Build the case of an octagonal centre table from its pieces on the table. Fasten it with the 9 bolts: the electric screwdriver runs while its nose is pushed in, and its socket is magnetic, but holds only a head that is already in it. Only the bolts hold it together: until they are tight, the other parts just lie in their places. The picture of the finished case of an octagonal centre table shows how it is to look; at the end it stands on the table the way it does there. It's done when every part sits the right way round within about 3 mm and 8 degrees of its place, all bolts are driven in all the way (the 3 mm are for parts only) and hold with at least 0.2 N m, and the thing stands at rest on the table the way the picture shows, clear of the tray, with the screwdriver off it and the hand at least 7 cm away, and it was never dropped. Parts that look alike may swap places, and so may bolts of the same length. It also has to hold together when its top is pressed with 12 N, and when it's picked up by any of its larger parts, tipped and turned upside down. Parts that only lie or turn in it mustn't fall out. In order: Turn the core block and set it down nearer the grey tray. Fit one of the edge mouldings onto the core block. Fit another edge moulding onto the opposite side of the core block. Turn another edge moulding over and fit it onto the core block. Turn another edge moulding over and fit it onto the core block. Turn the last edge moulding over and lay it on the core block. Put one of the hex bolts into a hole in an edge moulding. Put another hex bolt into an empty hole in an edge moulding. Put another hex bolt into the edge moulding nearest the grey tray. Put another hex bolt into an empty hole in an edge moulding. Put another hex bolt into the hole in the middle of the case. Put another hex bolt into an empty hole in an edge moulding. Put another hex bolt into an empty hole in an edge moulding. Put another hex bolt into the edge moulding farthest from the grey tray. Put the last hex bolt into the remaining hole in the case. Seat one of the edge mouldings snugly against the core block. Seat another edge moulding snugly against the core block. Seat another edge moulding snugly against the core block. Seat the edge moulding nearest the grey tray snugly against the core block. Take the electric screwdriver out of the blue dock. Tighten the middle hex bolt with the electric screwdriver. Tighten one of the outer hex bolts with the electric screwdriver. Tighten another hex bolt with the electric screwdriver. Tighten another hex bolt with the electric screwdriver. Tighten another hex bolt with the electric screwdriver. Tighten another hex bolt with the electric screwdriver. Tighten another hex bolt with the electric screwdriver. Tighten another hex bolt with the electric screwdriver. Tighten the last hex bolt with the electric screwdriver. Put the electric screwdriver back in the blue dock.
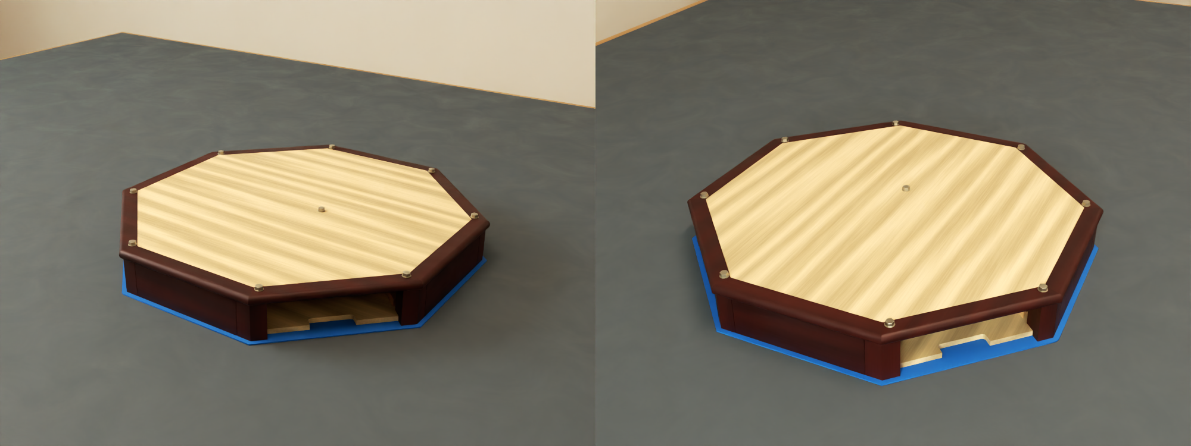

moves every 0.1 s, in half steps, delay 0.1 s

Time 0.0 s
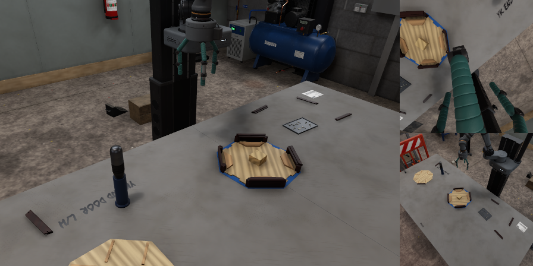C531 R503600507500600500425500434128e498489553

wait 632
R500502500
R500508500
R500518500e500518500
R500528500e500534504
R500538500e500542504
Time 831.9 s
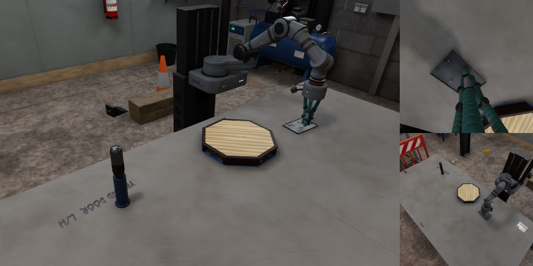C531 R632672560499600500555501417011e600573603

hold
hold
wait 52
R492506497500504500500
R482514495500510500500e492510499
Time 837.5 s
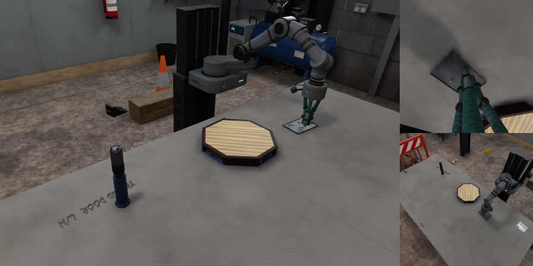C531 R632672560499600500555500417011e600573603

R484518495
R492516499500504500500
R496512500
R498510500
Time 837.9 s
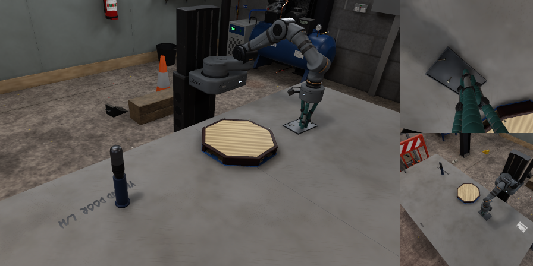C531 R629675559499600500551500414011e599575603

hold
hold
R500502500500500500489
hold
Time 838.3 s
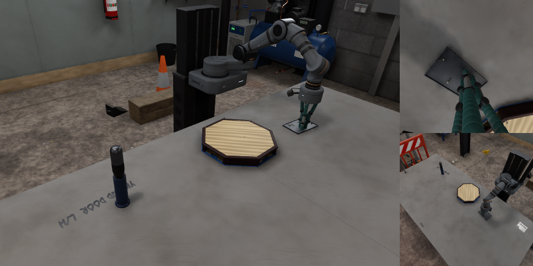C531 R629676559500600500551500414011e599576603

R500504500
hold
hold
hold
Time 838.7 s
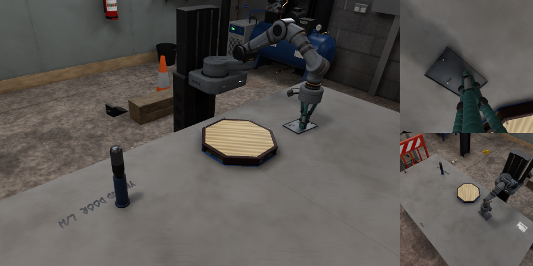C531 R629676559500600500551500414005e599576603

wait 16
R500498500500502500500
R498490502500506500500
R494484506500520500500
R489490517500544500500
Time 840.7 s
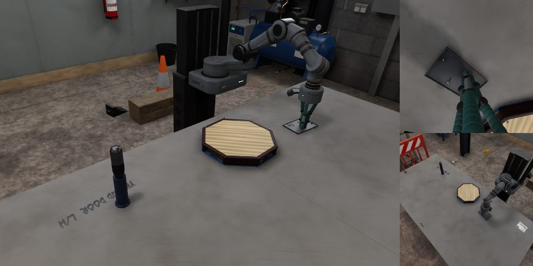C531 R629675559500600500549500413005e599575603

R486498525502566500500
R484498529500578502500
R484498529500580502500
R484498529500578500500
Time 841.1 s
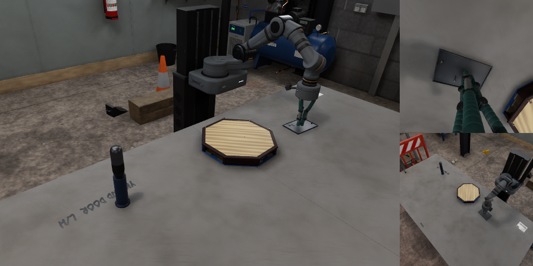C531 R626674564500600500506500400005e596573608

R486500523502564500500e490500523
R493506515502538500500
R496512506500518502500
R498512504
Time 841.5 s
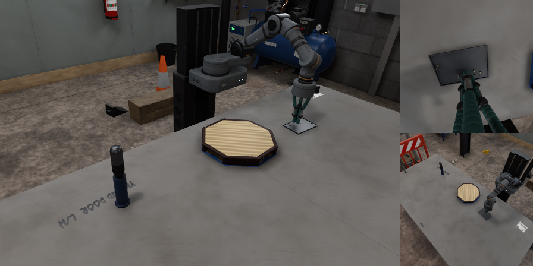C531 R623674569500600501461501408005e595572612

R500506504
R498504502498500498500
R500504500500500498514
R500502500
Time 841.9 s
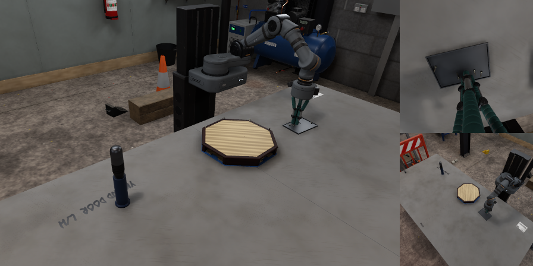C531 R623676570500600500458500409005e595573613

R500502500500500500500
R500502500500500500497
R498504500
hold
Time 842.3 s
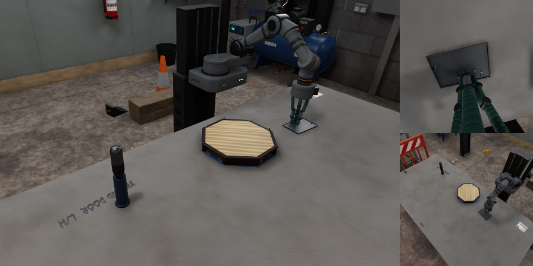C531 R623676570500600500458500409018e594573613

R498502502
hold
R498500502
R498500504
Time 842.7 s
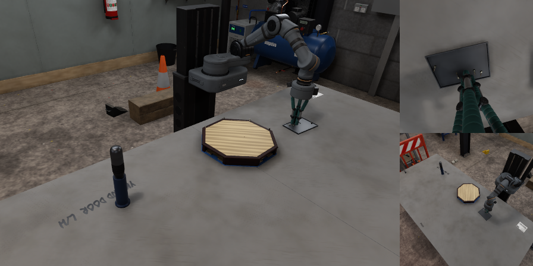C531 R623676570500600500458500409008e594573613

hold
R498500502
R498500502
hold
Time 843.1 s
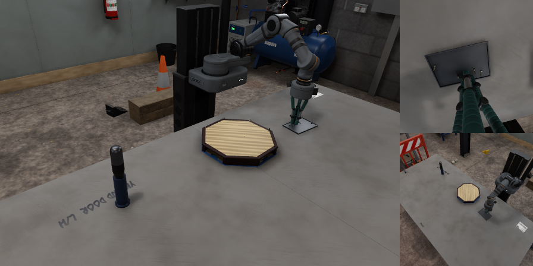C531 R623676570500600500458500409008e594572613

hold
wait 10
R498498504
R498496504
hold
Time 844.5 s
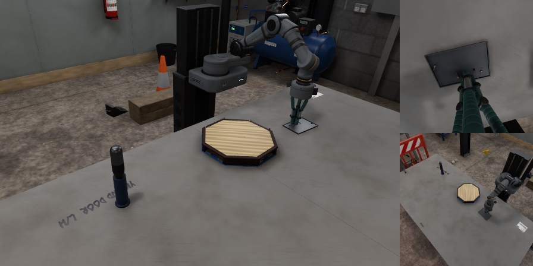C531 R623676570500600500458500409008e594572613

R498496502
R498496502
R498494504
hold
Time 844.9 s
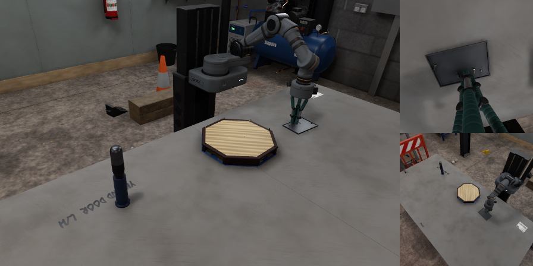C531 R622675571500600500458500409008e594572613

R498496504
R496496504
hold
R498498502
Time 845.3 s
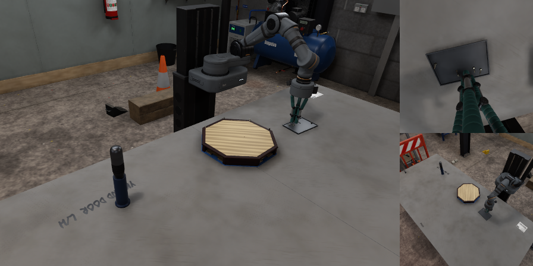C531 R622674571500600500458500409008e593571614

hold
R500498502
hold
R498498502
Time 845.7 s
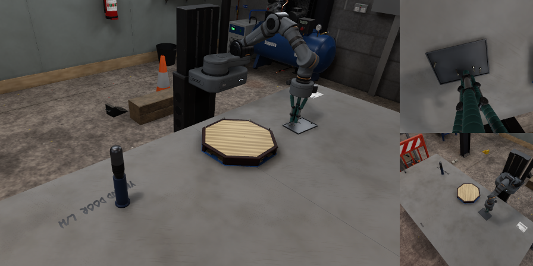C531 R622674572500600500458500409008e593571614

hold
hold
R500502500
R500504500500500500497
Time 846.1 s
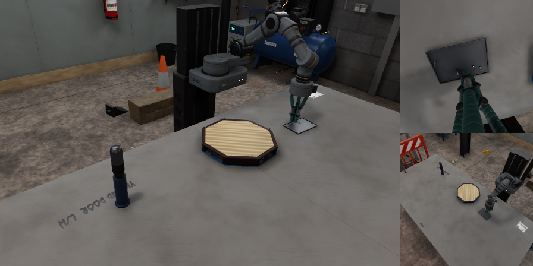C531 R622674572500600500458500409008e593571615

R500502500
hold
hold
hold
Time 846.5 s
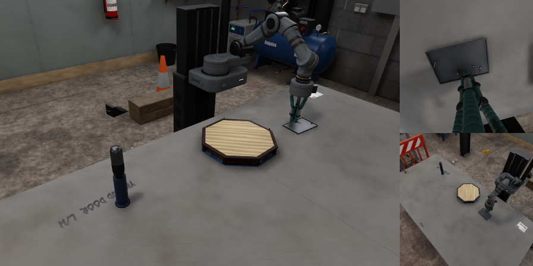C531 R622674572500600500458500409007e593571614

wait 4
R500498500
R500496500
R500492500
R500488500
R500488500
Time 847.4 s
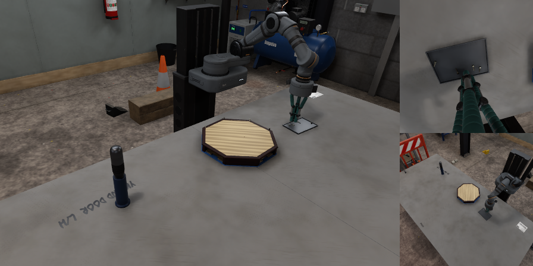C531 R622673572500600500458500409007e593570615

R502490500
hold
hold
hold
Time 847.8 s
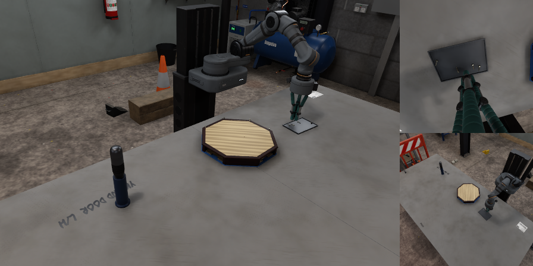C531 R622671572500600500458500409007e593569615

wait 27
R502508498
R504516496
R504514494
R502510496500500500505
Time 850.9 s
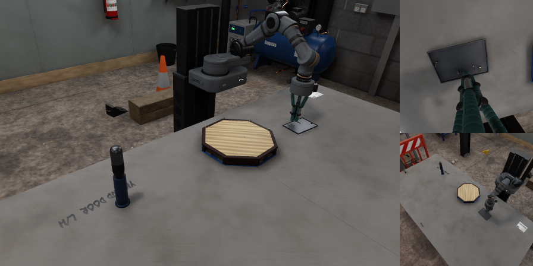C531 R622673571500600500458500409007e593570614

hold
hold
R498500500500500500496
hold
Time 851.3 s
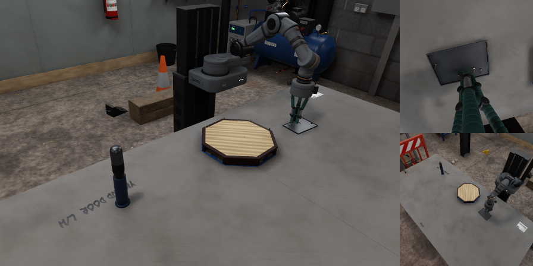C531 R623674571500600501458500409012e594571613

R502502498
R504504498
R504506496
R502508496
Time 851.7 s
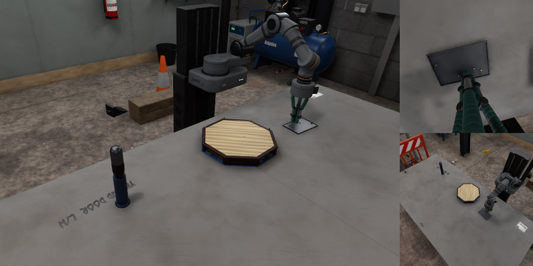C531 R623674571500600501458500409007e594572613

R502510496
R502510498
R502510498
R502510498500500502504
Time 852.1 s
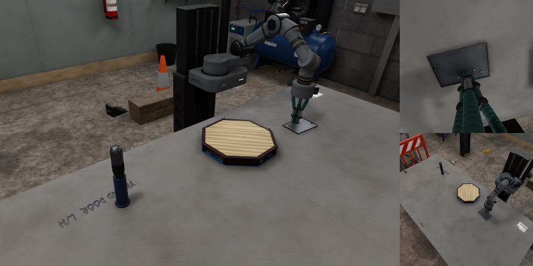C531 R623675570500600500458500409007e594572612

hold
R502508500500500500500
R502508500
hold
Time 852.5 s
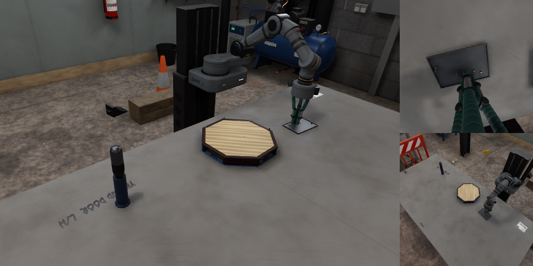C531 R623675569499600500458500409010e595572612

R502504500
R502498500
R502492500
R502486498
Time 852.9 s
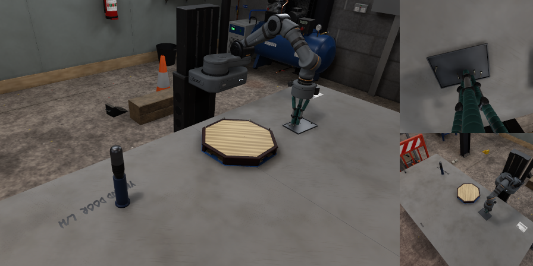C531 R623675569500600501458500409011e595572612

R505486492
R507488489
hold
hold
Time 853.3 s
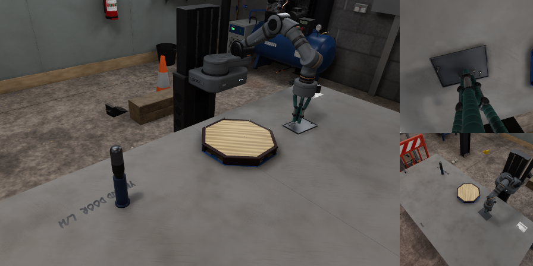C531 R624672568500600500458500409012e595572611

R500500500
hold
hold
hold
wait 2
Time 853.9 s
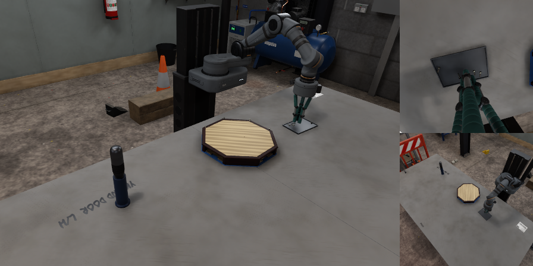C531 R625672568500600500458500409012e595572611

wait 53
R500494502500504500500
R500482504500512500500
R500480506500532500500
R502490506500560500500
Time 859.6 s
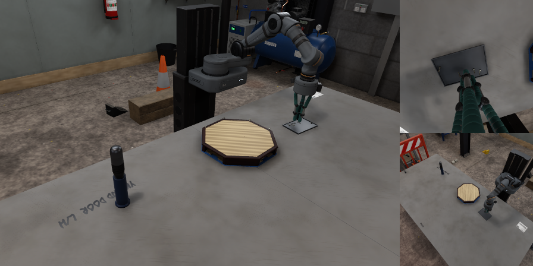C531 R625669568500600500452500412012e595571612

R502498506500580500500
R502500506500588500500e499510510
R500500506500588500500
R500500506500588500500
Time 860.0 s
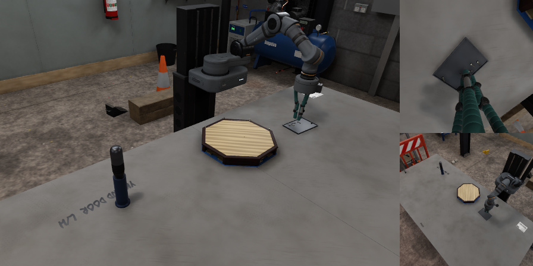C531 R625669570500600500411500455012e594571614

R500500506500588500500
R500500506500588500500
R501500508500590500500
R502500506500590500500e499510508
